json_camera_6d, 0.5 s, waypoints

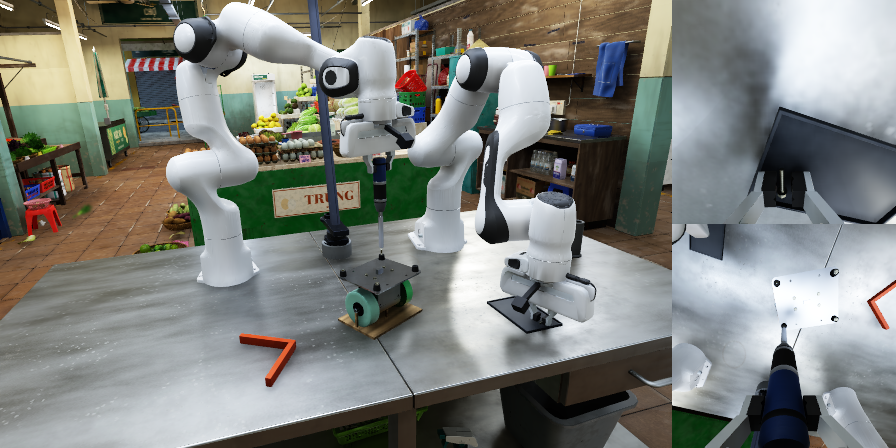R 104 -137 1011, 6 95 30, -84 21 -50, 31. L 469 213 968, 5 95 31, -58 -23 78, 12. Camera 541, -5 -95 -31
{"right": {"position": [0.104, -0.137, 1.011], "rotation": [0.540, 0.221, -0.812, -0.839, 0.214, -0.500], "gripper": 0.031}, "left": {"position": [0.469, 0.213, 0.968], "rotation": [-0.813, 0.218, -0.540, -0.581, -0.228, 0.781], "gripper": 0.012}}

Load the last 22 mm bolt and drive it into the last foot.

{"right": {"position": [0.103, -0.138, 1.010], "rotation": [0.539, 0.221, -0.812, -0.840, 0.214, -0.499], "gripper": 0.000}, "left": {"position": [0.468, 0.214, 0.968], "rotation": [-0.821, 0.215, -0.528, -0.569, -0.232, 0.789], "gripper": 0.000}}
